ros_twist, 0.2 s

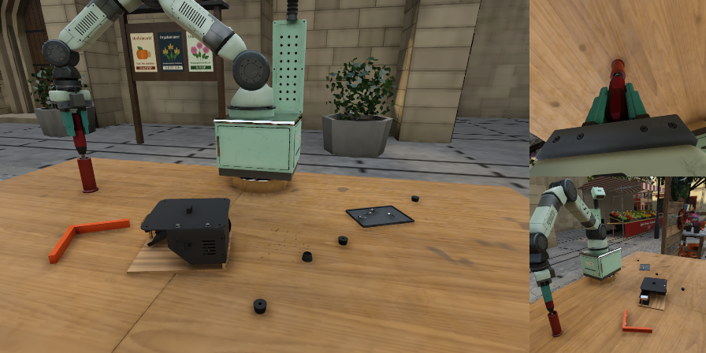R 197 -543 201, 0 0 -100, -95 32 0, 30. Camera 934 229 353, -92 -21 -32, -22 97 0

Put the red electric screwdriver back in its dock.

twist: {linear: {x: -0.001, y: 0.000, z: -0.002}, angular: {x: 0.00, y: 0.00, z: 0.00}}
gripper: {position: 0.000}
